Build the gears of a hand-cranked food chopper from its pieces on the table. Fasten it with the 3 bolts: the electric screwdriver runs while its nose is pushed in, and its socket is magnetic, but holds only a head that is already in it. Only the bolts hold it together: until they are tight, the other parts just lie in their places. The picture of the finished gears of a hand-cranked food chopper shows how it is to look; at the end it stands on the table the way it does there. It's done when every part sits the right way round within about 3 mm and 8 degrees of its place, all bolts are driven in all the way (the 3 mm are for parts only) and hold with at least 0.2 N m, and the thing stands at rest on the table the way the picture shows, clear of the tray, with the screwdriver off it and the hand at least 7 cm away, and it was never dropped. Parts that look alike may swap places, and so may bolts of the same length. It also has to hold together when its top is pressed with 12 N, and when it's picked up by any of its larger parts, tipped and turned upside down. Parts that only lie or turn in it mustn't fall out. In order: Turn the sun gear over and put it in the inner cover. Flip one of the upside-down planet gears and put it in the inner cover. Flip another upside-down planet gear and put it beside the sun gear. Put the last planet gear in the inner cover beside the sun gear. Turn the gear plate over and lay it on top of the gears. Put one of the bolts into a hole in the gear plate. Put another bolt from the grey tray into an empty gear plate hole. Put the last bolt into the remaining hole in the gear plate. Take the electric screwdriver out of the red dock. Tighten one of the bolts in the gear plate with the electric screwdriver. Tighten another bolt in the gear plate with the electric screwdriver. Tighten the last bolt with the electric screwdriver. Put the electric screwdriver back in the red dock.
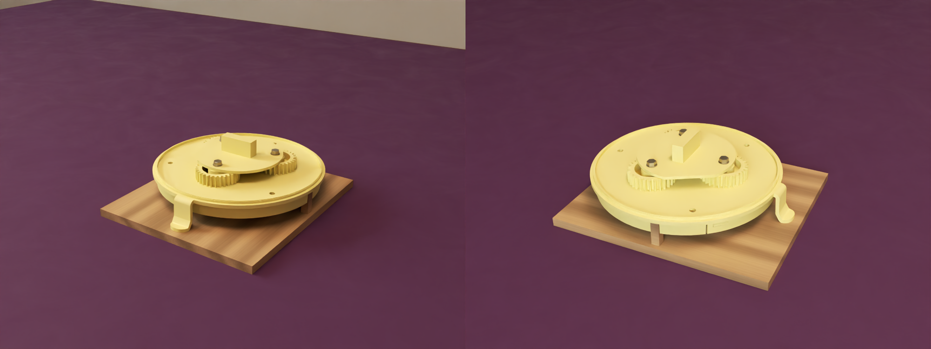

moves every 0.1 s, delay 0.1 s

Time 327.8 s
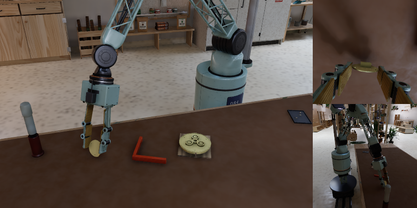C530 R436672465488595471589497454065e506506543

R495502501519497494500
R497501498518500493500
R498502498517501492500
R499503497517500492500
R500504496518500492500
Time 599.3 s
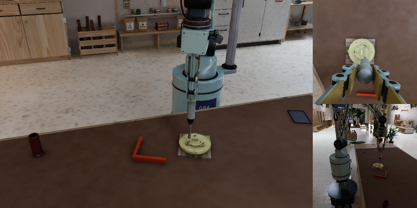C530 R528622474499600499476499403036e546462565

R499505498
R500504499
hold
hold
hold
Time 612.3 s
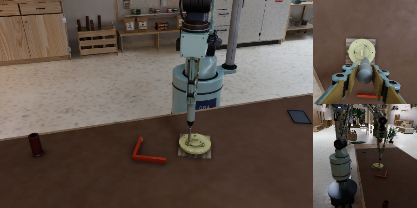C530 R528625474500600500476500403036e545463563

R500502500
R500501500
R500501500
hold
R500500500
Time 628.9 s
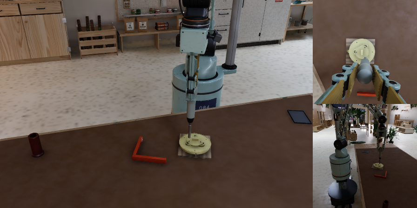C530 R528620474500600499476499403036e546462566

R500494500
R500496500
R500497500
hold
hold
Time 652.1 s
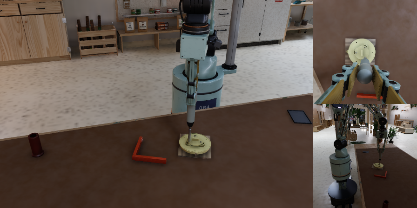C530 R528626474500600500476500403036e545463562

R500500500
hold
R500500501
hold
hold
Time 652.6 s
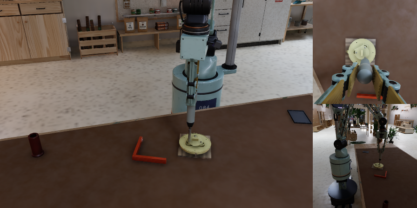C530 R528626474500600500476500403036e545463562

R500500501
hold
R501500502
hold
hold
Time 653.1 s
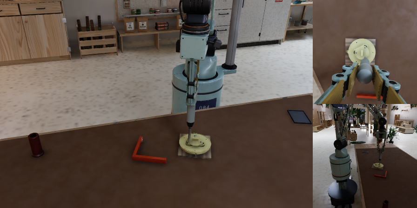C530 R528626474499600499476499403036e545463562

R500501501
R500502501
R500503501
R500503500
R500504500
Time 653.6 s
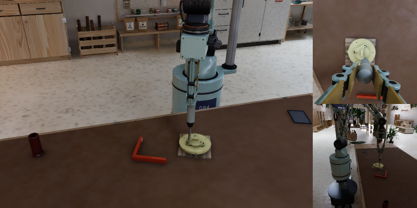C530 R528627475499600499476499403036e545463563

hold
R500504500
hold
R500504500
hold
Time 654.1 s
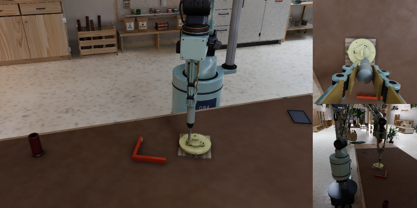C530 R528627474500600499476499403036e545463562

R500504501
hold
R500505500
hold
R500506500
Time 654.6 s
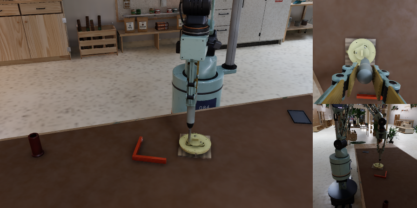C530 R528627474500600499476499403036e545463562

hold
hold
R501507501
hold
hold
hold
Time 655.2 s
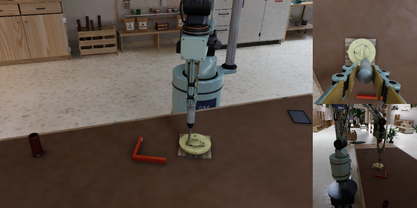C530 R528627475499600499476499403036e545463562

R500508500
hold
R500499500500500500500
R500499500
hold
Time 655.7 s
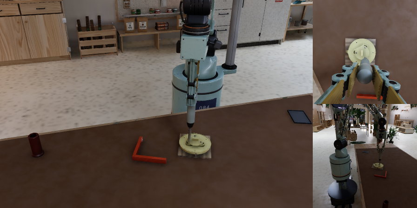C530 R528626475499600499476499403036e545463563

hold
hold
hold
hold
hold
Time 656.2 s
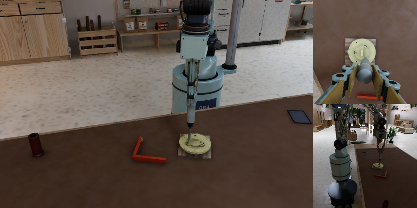C530 R528627475499600499476499403036e545463562

hold
hold
hold
hold
hold
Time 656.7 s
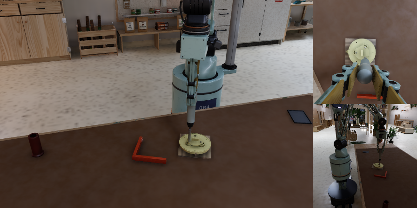C530 R528627475499600499476499403036e545463562

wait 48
R500502499
R500503499
hold
R500503500
hold
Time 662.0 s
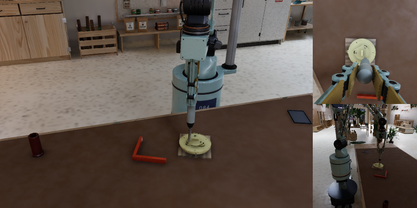C530 R528627474499600499476499403036e545463562

hold
hold
hold
hold
hold
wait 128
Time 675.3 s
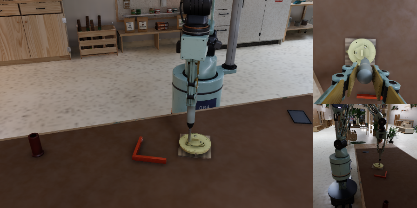C530 R528627475499600499476499403036e545463562

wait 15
R500501500
R500500500
R500499500
R500499499
R500499499
R500499499
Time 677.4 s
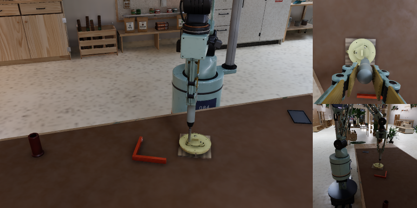C530 R528626475499600499476499403036e545463563

R500499500
hold
hold
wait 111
R500499501
hold
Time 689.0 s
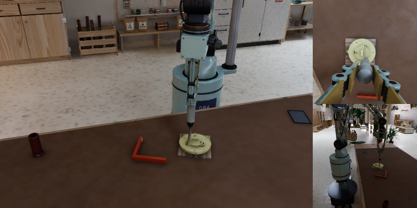C530 R528626474499600499476499403036e545463563

R501499501
hold
hold
R500499501
hold
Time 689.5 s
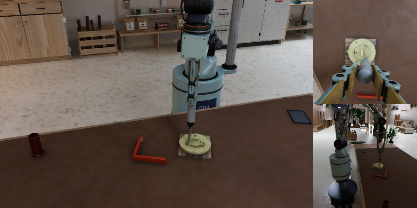C530 R529626475499600499476498403036e546463563

hold
hold
hold
R500499500
hold
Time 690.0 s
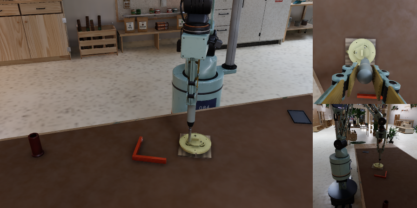C530 R529626475499600499476499403036e546463563

hold
hold
hold
hold
hold
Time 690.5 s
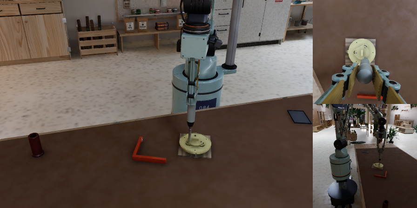C530 R529626475499600499476499403036e546463563

hold
hold
hold
hold
hold
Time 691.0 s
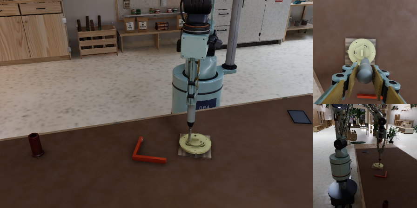C530 R529626475499600499476499403036e546463563

hold
hold
hold
hold
hold
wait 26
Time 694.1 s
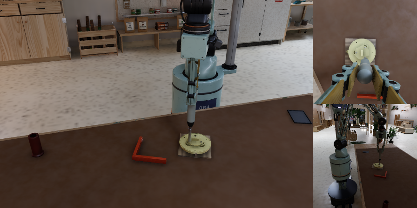C530 R529626475499600499476499403036e546463563

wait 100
R500498500
hold
hold
R500498500
hold
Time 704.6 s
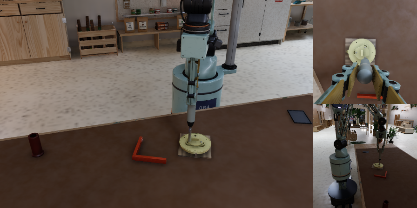C530 R529626475499600499476499403036e546463563

hold
hold
hold
hold
hold
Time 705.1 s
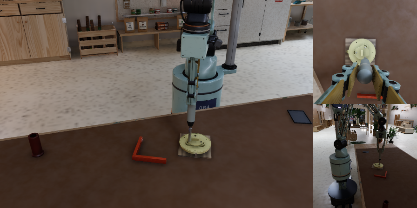C530 R529626475499600499476499403036e546463563

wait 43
R500499501
hold
R501499501
hold
hold
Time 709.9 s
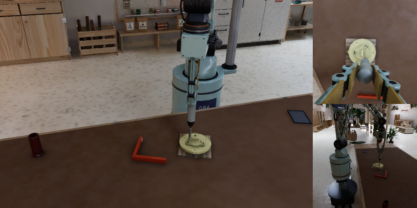C530 R529626475499600499476499403036e546463564

hold
hold
R500499501
hold
hold
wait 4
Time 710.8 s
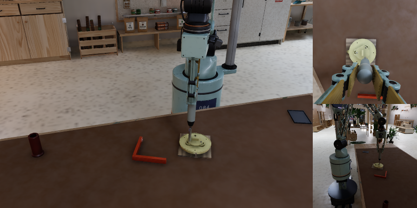C530 R529626475499600499476499403036e546463564

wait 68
R500498500
R500497499
R498497495503500499500
R496497490506500498500
R494499484508500497500
